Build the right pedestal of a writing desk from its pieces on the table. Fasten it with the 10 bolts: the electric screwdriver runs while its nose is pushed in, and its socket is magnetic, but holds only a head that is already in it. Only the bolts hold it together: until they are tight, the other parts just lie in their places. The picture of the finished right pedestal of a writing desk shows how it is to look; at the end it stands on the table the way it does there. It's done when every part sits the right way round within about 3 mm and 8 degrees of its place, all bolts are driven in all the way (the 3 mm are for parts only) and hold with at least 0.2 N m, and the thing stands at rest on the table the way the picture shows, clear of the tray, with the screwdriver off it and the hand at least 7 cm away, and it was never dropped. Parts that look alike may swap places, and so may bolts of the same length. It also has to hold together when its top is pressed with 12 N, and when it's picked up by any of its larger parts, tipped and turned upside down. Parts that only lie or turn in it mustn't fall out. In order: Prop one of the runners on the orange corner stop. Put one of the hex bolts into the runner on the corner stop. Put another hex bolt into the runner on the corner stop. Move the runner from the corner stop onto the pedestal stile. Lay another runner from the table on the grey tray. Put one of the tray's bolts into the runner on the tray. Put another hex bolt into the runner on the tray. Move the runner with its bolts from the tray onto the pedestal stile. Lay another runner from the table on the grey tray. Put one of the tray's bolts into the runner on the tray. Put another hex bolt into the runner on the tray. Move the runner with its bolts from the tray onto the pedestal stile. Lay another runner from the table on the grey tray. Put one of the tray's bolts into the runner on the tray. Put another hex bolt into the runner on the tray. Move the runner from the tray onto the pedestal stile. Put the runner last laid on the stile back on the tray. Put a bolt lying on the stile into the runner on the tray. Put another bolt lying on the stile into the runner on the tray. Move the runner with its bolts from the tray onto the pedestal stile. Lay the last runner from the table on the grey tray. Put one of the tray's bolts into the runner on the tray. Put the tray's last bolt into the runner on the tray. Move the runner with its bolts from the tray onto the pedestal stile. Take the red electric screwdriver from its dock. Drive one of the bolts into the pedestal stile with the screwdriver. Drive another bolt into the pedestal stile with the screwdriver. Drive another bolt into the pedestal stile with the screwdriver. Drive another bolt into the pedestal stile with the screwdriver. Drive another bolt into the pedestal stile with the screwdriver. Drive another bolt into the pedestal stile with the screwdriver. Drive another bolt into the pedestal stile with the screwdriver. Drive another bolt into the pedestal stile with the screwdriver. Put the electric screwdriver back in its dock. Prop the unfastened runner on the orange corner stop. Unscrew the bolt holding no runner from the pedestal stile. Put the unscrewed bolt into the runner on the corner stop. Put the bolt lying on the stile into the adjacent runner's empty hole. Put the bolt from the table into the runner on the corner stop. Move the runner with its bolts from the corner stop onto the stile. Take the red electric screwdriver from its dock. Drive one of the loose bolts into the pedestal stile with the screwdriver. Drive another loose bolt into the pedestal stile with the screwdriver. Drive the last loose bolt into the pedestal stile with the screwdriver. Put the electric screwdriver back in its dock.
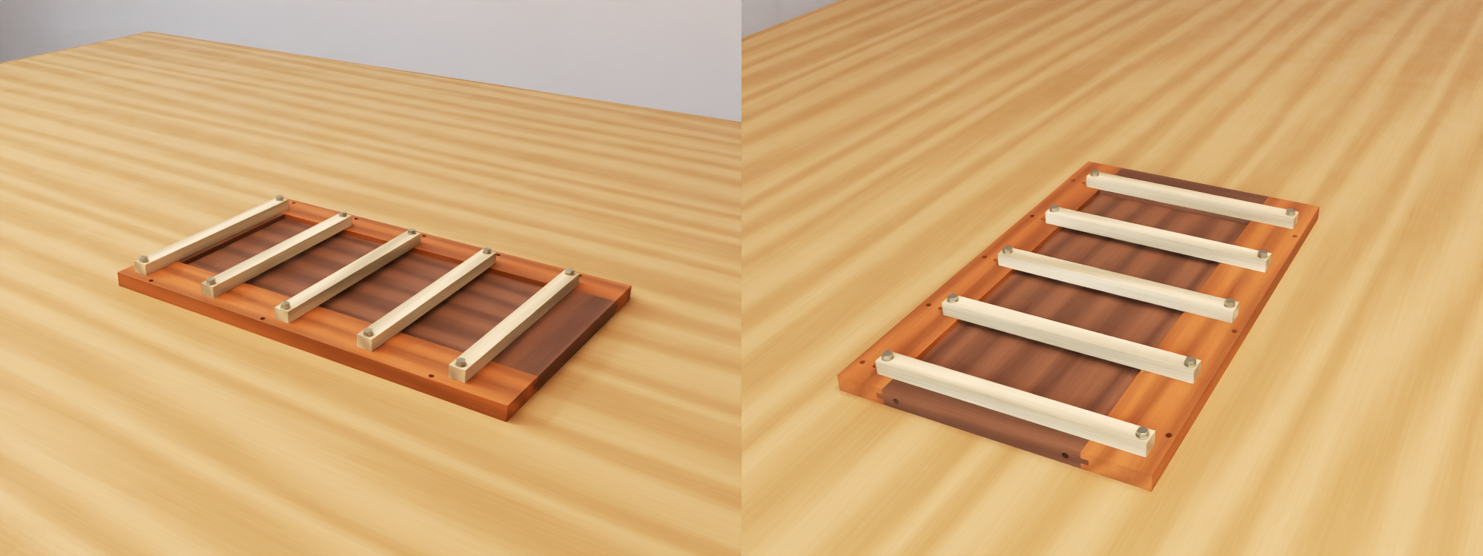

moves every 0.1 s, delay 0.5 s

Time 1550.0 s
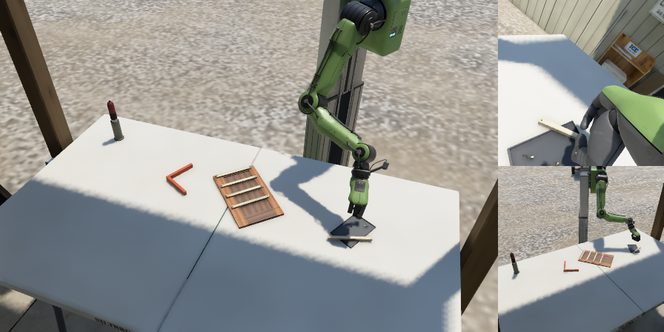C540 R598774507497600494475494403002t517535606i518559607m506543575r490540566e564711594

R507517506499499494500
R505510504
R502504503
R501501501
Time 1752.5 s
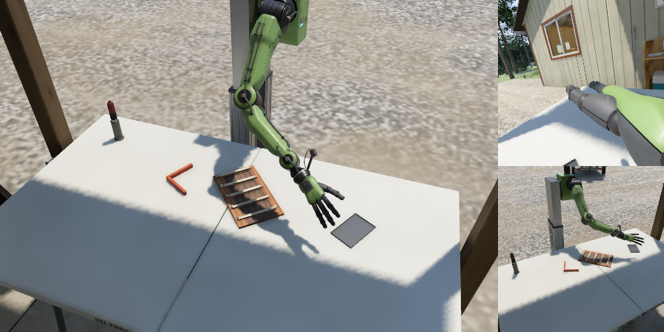C540 R581755501578560481492480402049t569587586i534646593m506657598r477648593e506704589

R536466493500500486500
R536465495501500486500
R536464496501500486500
R535464497501499486500
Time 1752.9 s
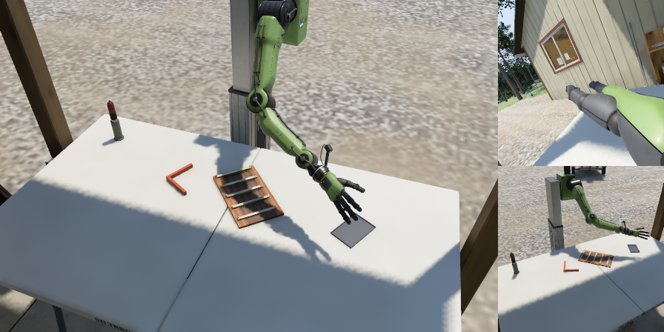C540 R598742497589541480486484402049t569587586i534646593m506657598r477648593e519706587

R533463498501499487500
R530462498500499487500
R529460498500498487500
R528460500501498487500
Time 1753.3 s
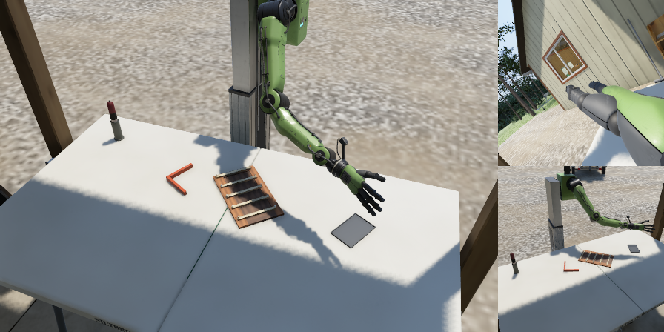C540 R614726495596522480482488402049t569587586i534646593m506657598r477648593e531704585

R528459501501498488500
R526459502500498488500
R523460503500498489500
R520465503500498490500
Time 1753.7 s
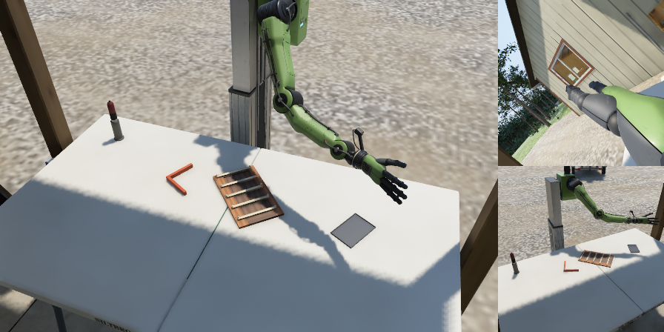C540 R628709494598502482482493402049t569587586i534646593m506657598r477648593e543701584

R514473502500498492500
R508481502500499495500
R503491501
hold
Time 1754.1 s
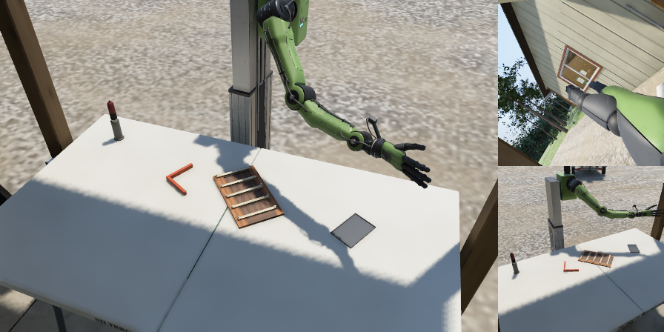C540 R640690495598484485485497401049t569587586i534646593m506657598r477648593e553696583

R500500500
hold
hold
R500500501 B499500498
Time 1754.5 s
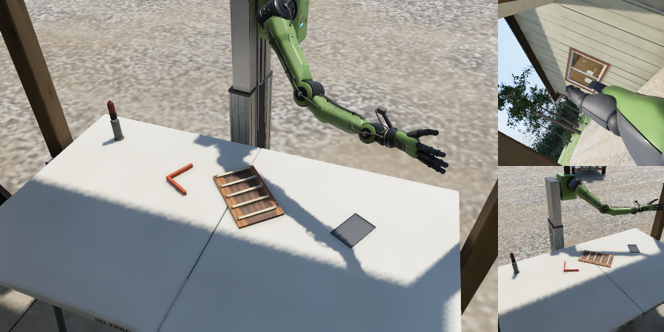C540 R645680496596475487487499401049t569587586i534646593m506657598r477648593e557693582

R496500498 B493500492
R486499492500501500500 B484500481
R472498486500502500500 B475501469
R462497483500503500500 B467501457
R461497482500503500500 B459502449
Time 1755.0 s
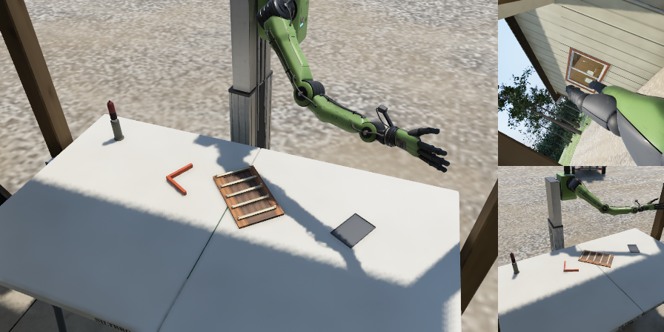C540 R646679496596475487487499401049t569587586i534646593m506657598r477648593e557693582

R466498485500503501500 B451503440
R469498488500503501500 B446503434
R472497492500502500500 B442504430
R478498495500502500500 B439504425
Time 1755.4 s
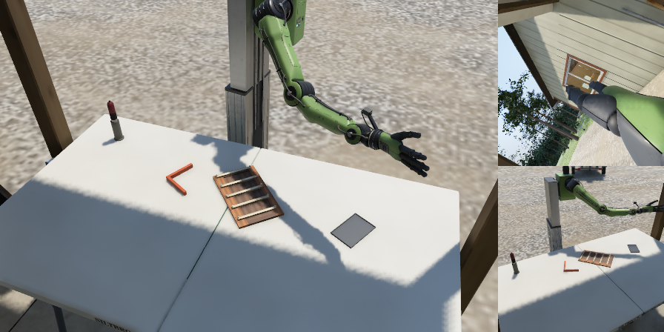C540 R618680488594475479478499403049t569587586i534646593m506657598r477648593e533693583

R482498497 B437505423
R489498499500501500500 B437505423
R495499500 B438504425
R504500500 B441504429
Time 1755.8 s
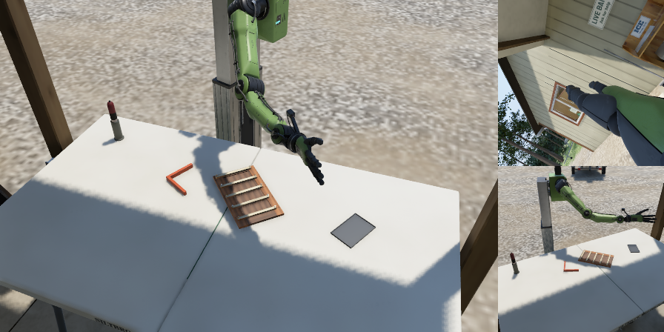C540 R545679482587476458456499410049t569587586i534646593m506657598r477648593e484691597

R511499500 B445504432
R515500498500499500500 B449503438
R521500497 B456503448
R528499495500498500500 B464502456
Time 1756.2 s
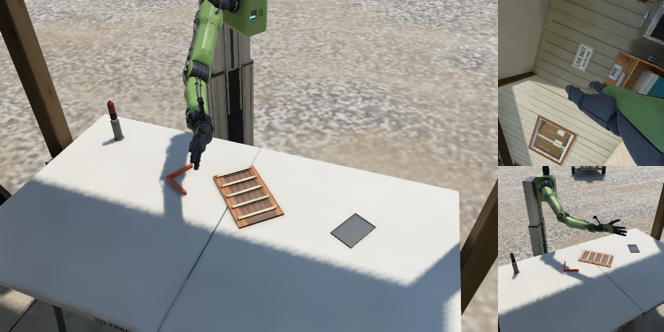C540 R464679501574476437435499424049t569587586i534646593m506657598r477648593e438690626

R533500493500498500500 B472502466
R538502490500497500500 B480501478
R539502489499497500500 B489501489
R538502489499497500500 B497501493
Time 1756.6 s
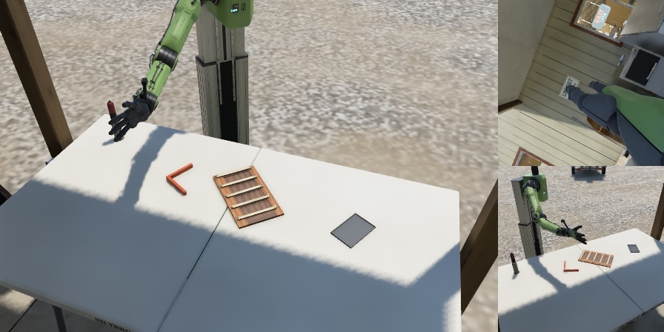C540 R416679527562476425423499437049t569587586i534646593m506657598r477648593e415691650

R524502492 B501501484
R496501500 B501501468
R467499510501502500500 B500501453
R453498517501503500500 B500501442
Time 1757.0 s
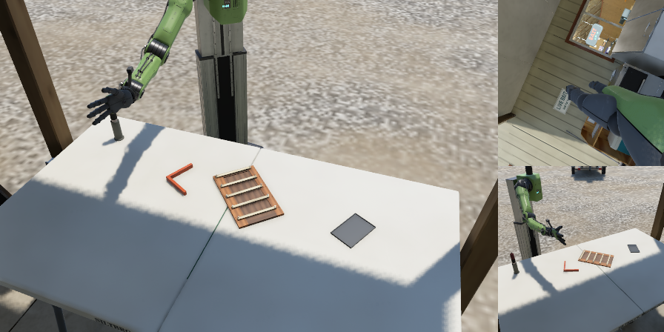C540 R401679545556476421418499443049t569587586i534646593m506657598r477648593e406693668

R457499517501503500500 B500501435
R469499513501503501500 B500501430
R481500509 B500501428
R489499506500501500500 B501501430
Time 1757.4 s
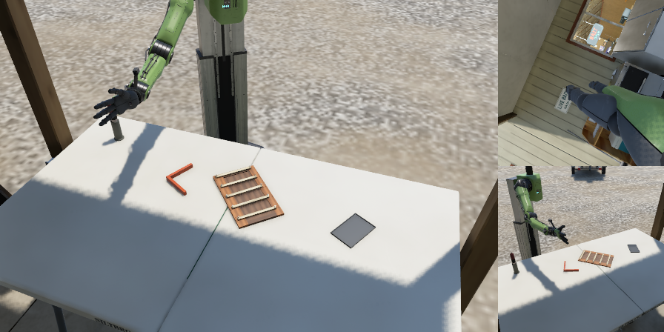C540 R394679547552475418416498447049t569587586i534646593m506657598r477648593e401693673

R497500502 B501501436
R507500494500499500500 B500501444
R518500485499498500500 B500501456
R528499477499497500500 B501501471
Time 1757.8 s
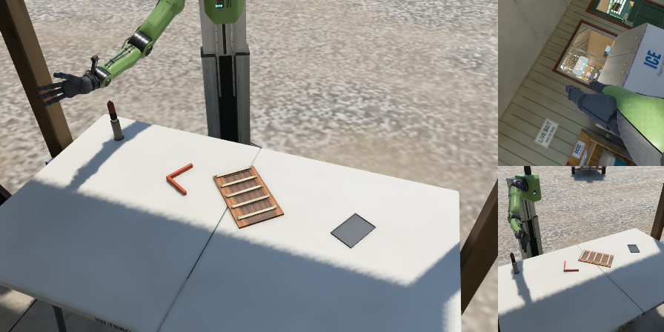C540 R338679577531477408405499469049t569587586i534646593m506657598r477648593e377691696

R535499469499497500500 B501501486
R537501466499497500500
R532501471499497500500
R522500482500498500500
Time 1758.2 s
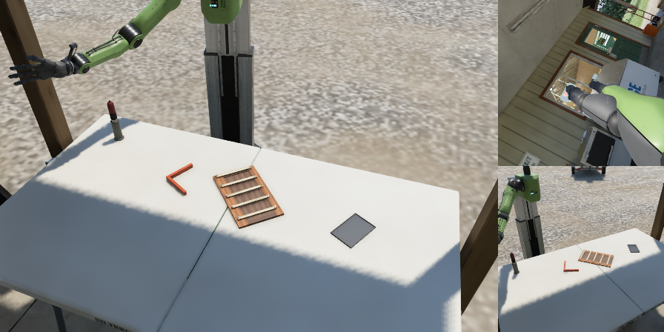C540 R306679605513476404401499487049t569587586i534646593m506657598r477648593e369692712

R512499492500499500500
R505500498
R502500499
hold
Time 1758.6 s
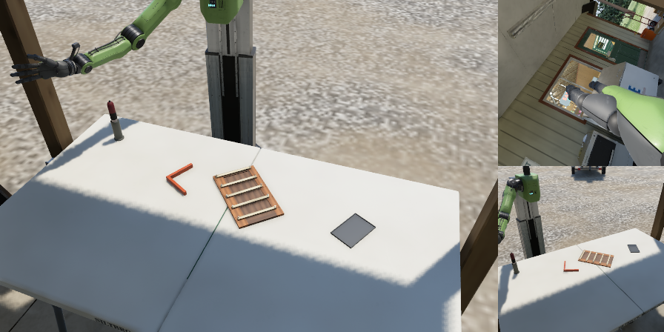C540 R315679598514475404401499485049t569587586i534646593m506657598r477648593e375693706

hold
R500500501
R500500500 B500500500
hold
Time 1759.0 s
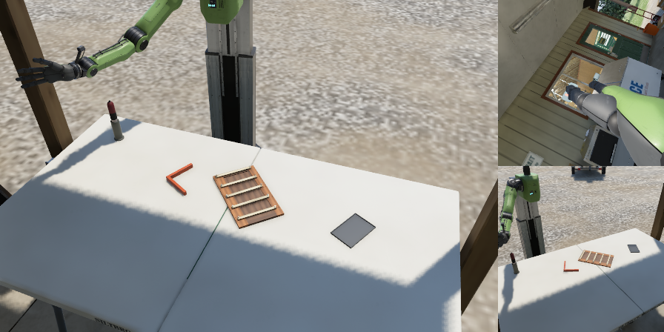C540 R319679595516475405401499484049t569587586i534646593m506657598r477648593e376693704

hold
R501499501
R502500505499499502500
R503501512498498505500
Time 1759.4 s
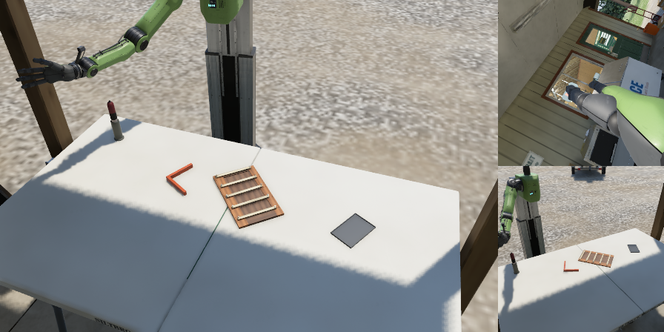C540 R320679594516475405401499484049t569587586i534646593m506657598r477648593e377693704

R505502521496496508500
R507501528494494511500
R510502535494492513500
R512503538495491514500
